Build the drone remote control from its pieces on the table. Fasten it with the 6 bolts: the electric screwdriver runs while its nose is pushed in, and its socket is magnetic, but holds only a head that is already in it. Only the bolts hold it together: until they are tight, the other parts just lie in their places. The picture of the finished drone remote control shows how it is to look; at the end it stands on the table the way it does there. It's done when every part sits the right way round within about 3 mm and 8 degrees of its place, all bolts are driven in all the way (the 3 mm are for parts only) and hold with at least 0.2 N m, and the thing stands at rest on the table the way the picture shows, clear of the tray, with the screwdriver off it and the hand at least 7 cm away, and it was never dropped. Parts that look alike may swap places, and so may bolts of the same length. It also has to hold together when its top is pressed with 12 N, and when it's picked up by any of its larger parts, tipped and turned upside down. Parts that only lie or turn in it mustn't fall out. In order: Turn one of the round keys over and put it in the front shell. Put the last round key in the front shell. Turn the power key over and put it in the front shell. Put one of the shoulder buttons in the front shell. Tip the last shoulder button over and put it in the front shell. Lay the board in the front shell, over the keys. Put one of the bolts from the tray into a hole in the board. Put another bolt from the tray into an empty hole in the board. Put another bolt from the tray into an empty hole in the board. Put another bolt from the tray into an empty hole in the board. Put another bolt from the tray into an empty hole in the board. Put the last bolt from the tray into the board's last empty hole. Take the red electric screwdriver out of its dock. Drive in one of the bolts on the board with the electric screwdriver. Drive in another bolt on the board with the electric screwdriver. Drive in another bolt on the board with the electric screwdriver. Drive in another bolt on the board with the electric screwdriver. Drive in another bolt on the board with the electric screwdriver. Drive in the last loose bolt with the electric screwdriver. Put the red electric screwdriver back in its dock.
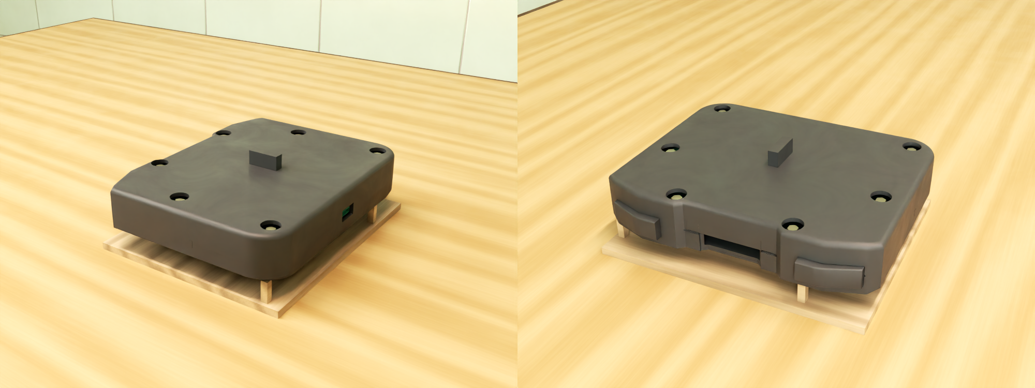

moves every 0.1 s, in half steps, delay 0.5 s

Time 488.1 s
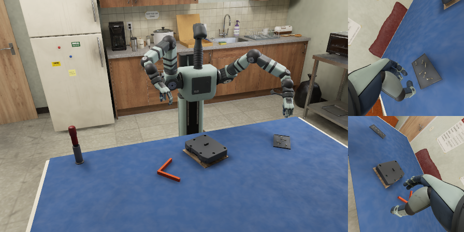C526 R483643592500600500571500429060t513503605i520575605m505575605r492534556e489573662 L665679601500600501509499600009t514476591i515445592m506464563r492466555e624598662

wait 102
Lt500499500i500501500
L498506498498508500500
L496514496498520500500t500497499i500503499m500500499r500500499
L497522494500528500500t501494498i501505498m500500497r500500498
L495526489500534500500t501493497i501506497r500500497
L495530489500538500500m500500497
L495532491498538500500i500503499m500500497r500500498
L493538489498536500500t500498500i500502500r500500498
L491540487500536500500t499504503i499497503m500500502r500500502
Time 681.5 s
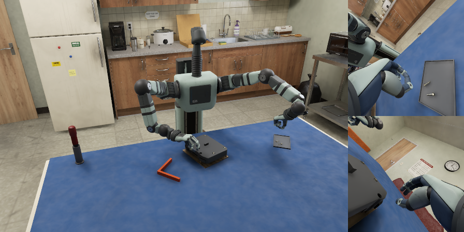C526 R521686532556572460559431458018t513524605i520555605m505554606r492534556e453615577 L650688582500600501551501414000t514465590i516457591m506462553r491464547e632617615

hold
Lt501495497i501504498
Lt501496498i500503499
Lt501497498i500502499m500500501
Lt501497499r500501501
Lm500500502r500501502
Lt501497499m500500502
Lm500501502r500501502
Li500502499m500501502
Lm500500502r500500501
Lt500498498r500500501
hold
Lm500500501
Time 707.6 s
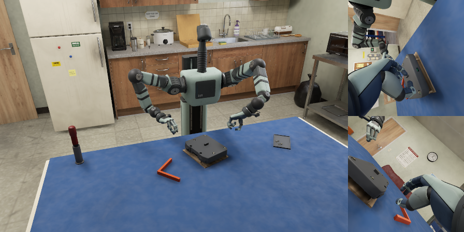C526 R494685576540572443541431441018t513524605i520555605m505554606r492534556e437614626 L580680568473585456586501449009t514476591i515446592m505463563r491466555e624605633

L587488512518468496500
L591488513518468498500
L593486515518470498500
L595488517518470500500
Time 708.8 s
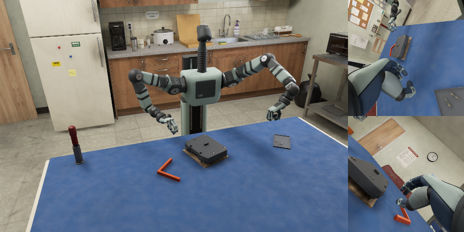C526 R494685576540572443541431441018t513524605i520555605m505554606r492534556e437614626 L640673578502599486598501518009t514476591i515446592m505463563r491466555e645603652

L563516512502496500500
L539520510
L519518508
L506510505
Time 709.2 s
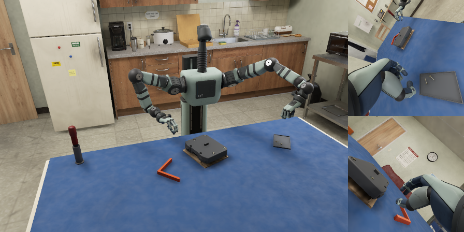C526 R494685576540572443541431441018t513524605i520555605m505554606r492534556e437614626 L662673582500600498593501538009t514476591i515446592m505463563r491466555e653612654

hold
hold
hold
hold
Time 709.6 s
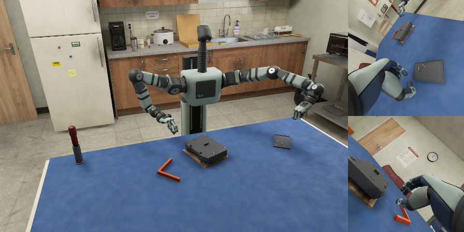C526 R495685576539572443541431441018t513524605i520555605m505554606r492534556e437614626 L677676585499600500591501542009t514476591i515446592m505463563r491466555e657624652

hold
hold
hold
hold
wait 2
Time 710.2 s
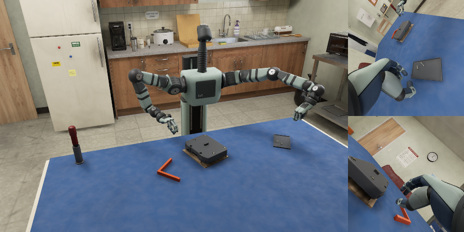C526 R494685576540572443541431441018t513524605i520555605m505554606r492534556e437614626 L677678585499600500591500542009t514476591i515446592m505463563r491466555e657625651

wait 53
L494502499500492500500
L488506497500482500500
L482508494500474500500
L477510492500468500500
L473512491500466500500
L473514491498464500500
L475514490498464500500
L473516489500464500500
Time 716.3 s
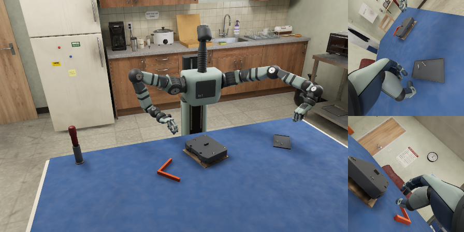C526 R494685576540572443541431441018t513524605i520555605m505554606r492534556e437614626 L676679584499600501586500550009t514476591i515446592m505463563r491466555e657623653

L473518489500464500500e493478511
L473518491500464500500
L471520491500464500500
L469522489500464500500
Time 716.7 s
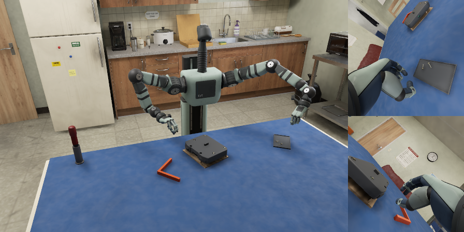C526 R494685576540572443541431441018t513524605i520555605m505554606r492534556e437614626 L670682582499600500570500571009t514476591i515446592m505463563r491466555e656614657

L467528487500466500500
L467534487500466500500
L469540487498472498500
L471546489498480498500
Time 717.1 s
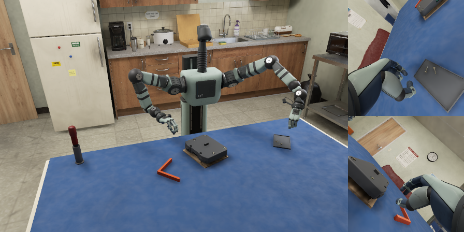C526 R494685576540572443541431441018t513524605i520555605m505554606r492534556e437614626 L665687579499600500548500588009t514476591i515446592m505463563r491466555e654608659

L477544492500488500500
L486532497
L494518499
L498506502
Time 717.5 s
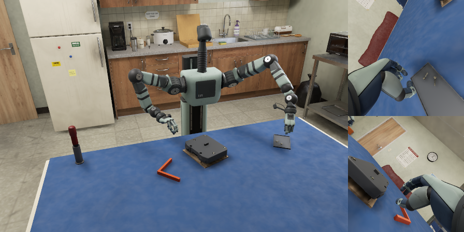C526 R494685576540572443541431441018t513524605i520555605m505554606r492534556e437614626 L657694576499600500523500597009t514476591i515446592m505463563r491466555e651606658

hold
hold
hold
hold
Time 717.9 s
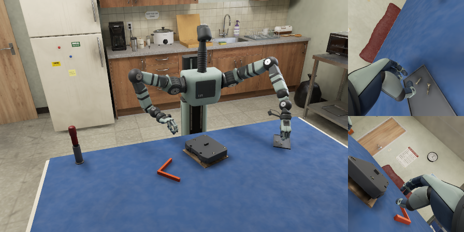C526 R494685576540572443541431440018t513524605i520555605m505554606r492534556e437614626 L653702574500600500516500599009t514476591i515446592m505463563r491466555e650609653

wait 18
L500500502
L500504502
L502508502500498500500
L502510502
L502510504
L502510504
L502510504
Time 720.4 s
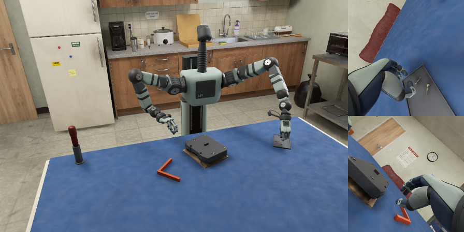C526 R494685576540572443541431441018t513524605i520555605m505554606r492534556e437614626 L653703574500600500516500599009t514476591i515446592m505463563r491466555e650609652

L502510502
L500510502
L500510502498498500500
L500510502
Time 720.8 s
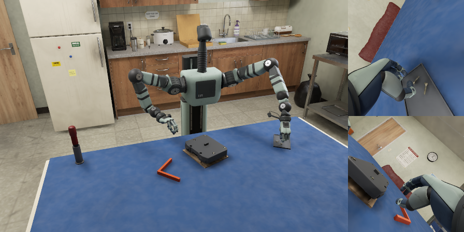C526 R494685576540572443541431441018t513524605i520555605m505554606r492534556e437614626 L654705574500600500515500599009t514476591i515446592m505463563r491466555e651611652

L500510502
L502510502
L502510502
L502508500
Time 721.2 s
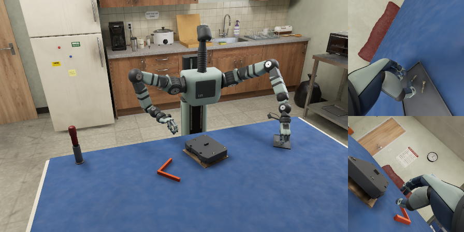C526 R494685576540572443541431441018t513524605i520555605m505554606r492534556e437614626 L654708575500600500515500599009t514476591i515446592m505463563r491466555e651612651

L502510500
L500510502
L500510502
L500498502i499499500
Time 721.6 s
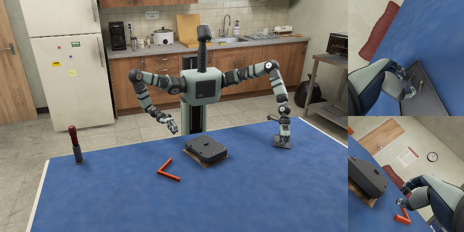C526 R494685576540572443541431441018t513524605i520555605m505554606r492534556e437614626 L654710575500600500514500599009t514476591i515446592m505463563r491466555e652614650

hold
hold
hold
hold
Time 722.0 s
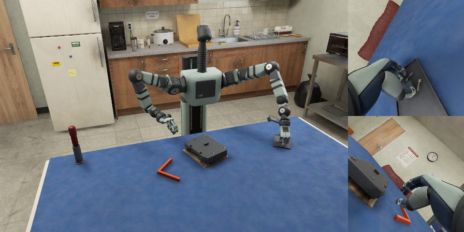C526 R494685576540572443541431441018t513524605i520555605m505554606r492534556e437614626 L654712574500600499514501599009t514476591i515446592m505463563r491466555e652615649

hold
hold
hold
Lt500498500i500502500
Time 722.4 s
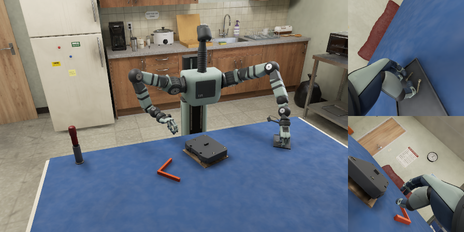C526 R494685576540572443541431441018t513524605i520555605m505554606r492534556e437614626 L654712574500600500514500599010t514476591i514445592m505463563r491466555e652615649

Lt500499499i500501499
Lt501496499i501503499m500500499r500500499
Lt501494498i501505498m500500497r500500497
Lt501494498i501506498
Lt500495498m500500497
L500500502t500497499i500503499m500500497r500500498
L500502502t500497500r500500498
Lt500499501i500501501m500500497r500500498
Lt500498499i500502500r500500498
L500502502t500498499m500500497r500499498
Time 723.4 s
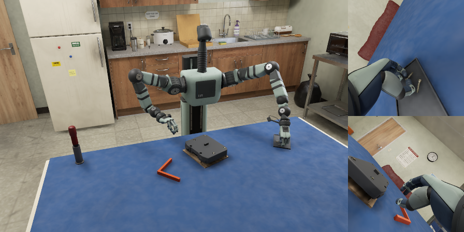C526 R494685576540572443541431441018t513524605i520555605m505554606r492534556e437614626 L654712574500600500514500599002t515471589i516450590m506463560r491466553e652615649

Lt500496499i500504499r500499498
Lt500498500i500502500m500500498r500499498
Lm500499498
L500502502t500499501i500501501r500499499
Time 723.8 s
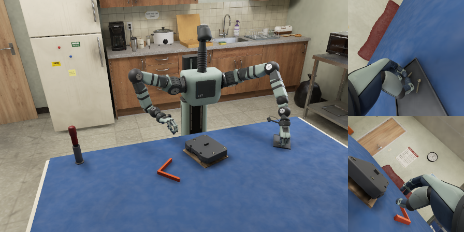C526 R494685576540572443541431441018t513524605i520555605m505554606r492534556e437614626 L654713574500600500514500599000t515468589i516453589m506463557r491466551e652616649

Lt500500501i500500501m500500501r500499500
Lm500501503r500500501
Lt500498499i500501499r500500502
Lt500497499i500502499
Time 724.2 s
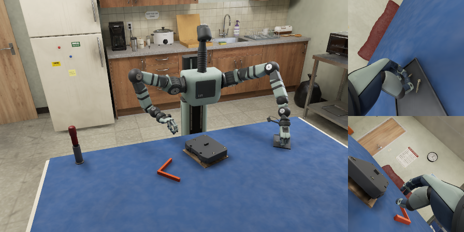C526 R494685576540572443541431441018t513524605i520555605m505554606r492534556e437614626 L654713574500600499514501599000t515466588i516454590m506463554r491465549e652616649

hold
Li500502500
hold
hold
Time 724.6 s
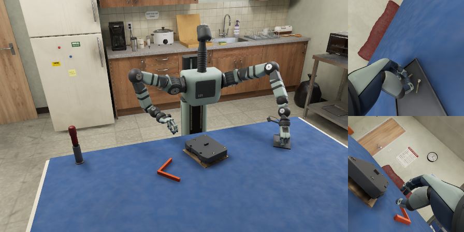C526 R494685576540572443541431441018t513524605i520555605m505554606r492534556e437614626 L654713574500600499514501599000t515467589i516454590m506463554r491465548e652616649

Le472490473
hold
hold
L502500502
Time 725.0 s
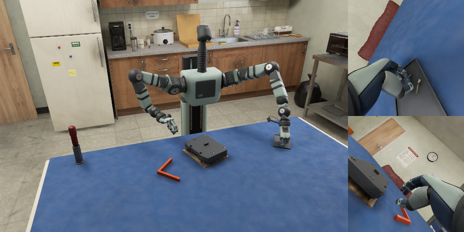C526 R494685576540572443541431441018t513524605i520555605m505554606r492534556e437614626 L654713574500600499514501599000t515466589i516454590m506463556r491465550e652616649

L502490504
L502476502
L498462500t501497499i501503499
L498452502i501504498
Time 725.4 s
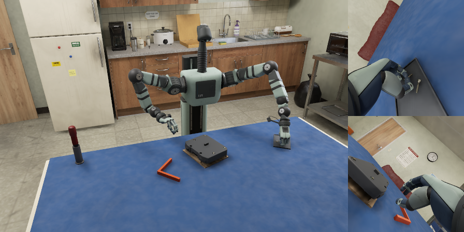C526 R494685576540572443541431441018t513524605i520555605m505554606r492534556e437614626 L654713574500600499514501599000t515466589i516455590m506463556r491465550e648614646

L502438502t501496498m500500499r500500499
L504428500t501495497i501505497m500499498r500500498
L502430500
L500440500m500499498r500499498
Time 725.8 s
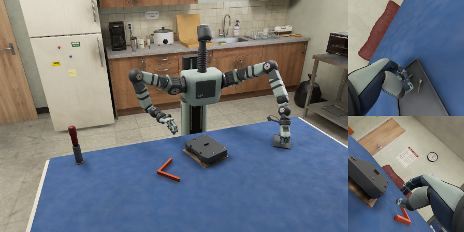C526 R494685576540572443541431441018t513524605i520555605m505554606r492534556e437614626 L654711574500600500514500599000t515466589i516454591m506463556r491465550e648612647

L500458502t501495498
L498472504
L498486502m500500499
L500496502
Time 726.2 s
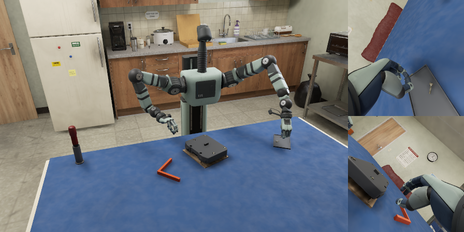C526 R494685576540572443541431441018t513524605i520555605m505554606r492534556e437614626 L655698574500600499514501599000t515466589i516455591m506463555r491465549e646605651

hold
hold
hold
hold
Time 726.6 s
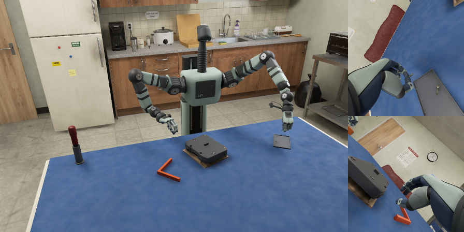C526 R494685576540572443541431441018t513524605i520555605m505554606r492534556e437614626 L654688574500600500514500599000t515466589i517455591m506462553r491464547e644599655

hold
Lt501496498i500504498
Lt501497499i500503498
Lt501498499m500500501
Li500502499r500501501
Lt500499499m500501502r500501502
Lm500501502
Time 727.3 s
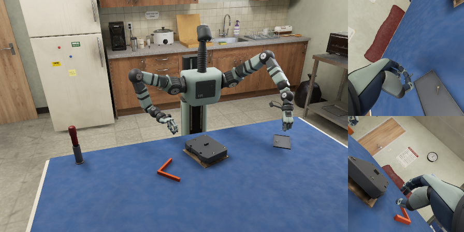C526 R494685576540572443541431441018t513524605i520555605m505554606r492534556e437614626 L654688574500600500514500599000t515466590i517455591m506462553r491464547e644599655

Lm500501503r500501502
Lt500499500
Lr500500502
Lm500500501
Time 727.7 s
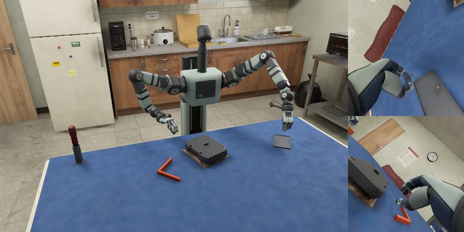C526 R494685576540572443541431441018t513524605i520555605m505554606r492534556e437614626 L654688574500600500514500599000t516466590i516455591m506462553r491464547e644599655

Li500501499r500500501
Lm500500501
hold
hold
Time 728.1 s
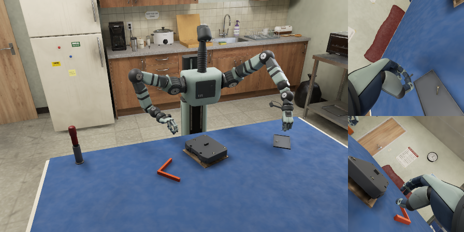C526 R494685576540572443541431441018t513524605i520555605m505554606r492534556e437614626 L654688574500600500514500599000t515467590i516455591m506463556r491465550e644599655

hold
hold
Lr500500501 B504494500
B510482500
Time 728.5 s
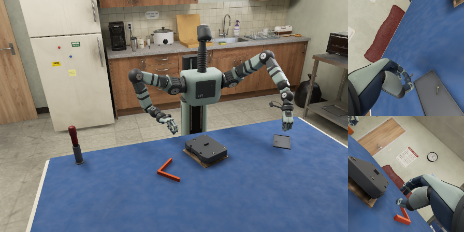C526 R494685576540572443541431441018t513524605i520555605m505554606r492534556e437614626 L654688574500600500514500599000t515466590i516454591m506463557r491465551e644599655

B518469500
B524458499
B527452499
B527452500
B526455500
B522462500
